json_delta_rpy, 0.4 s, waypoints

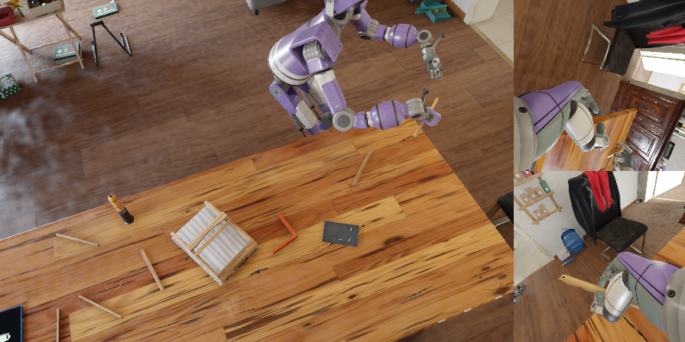R 587 -96 899, -18 71 -68, 94 -7 -32, 3, tips 18 33 107, 18 58 108, 6 45 63, -10 43 56. L 579 153 901, 30 -94 17, -50 0 86, 12, tips 17 -28 106, 17 -67 107, 6 -43 74, -10 -40 66. Base. Camera 490 -1496 2397, -28 46 -84, 90 42 -7

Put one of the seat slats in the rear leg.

{"right": {"position": {"x": 0.7, "y": 70.8, "z": 15.3}, "rotation": {"roll": 19.7, "pitch": 14.8, "yaw": -13.4}, "grip": 0.00, "thumb": {"thumb_x": 0.2, "thumb_y": 5.0, "thumb_z": -2.1}, "index": {"index_x": 1.0, "index_y": -5.0, "index_z": -2.9}, "middle": {"middle_x": 0.0, "middle_y": -0.7, "middle_z": 0.1}, "ring": {"ring_x": 0.0, "ring_y": -0.8, "ring_z": 0.4}}, "left": {"position": {"x": 0.0, "y": 0.0, "z": -0.1}, "thumb": {"thumb_x": -0.1, "thumb_y": 0.0, "thumb_z": 0.0}, "index": {"index_x": -0.1, "index_y": 0.1, "index_z": -0.1}, "middle": {"middle_x": 0.0, "middle_y": 0.8, "middle_z": -0.7}, "ring": {"ring_x": 0.0, "ring_y": 0.0, "ring_z": 0.1}}}
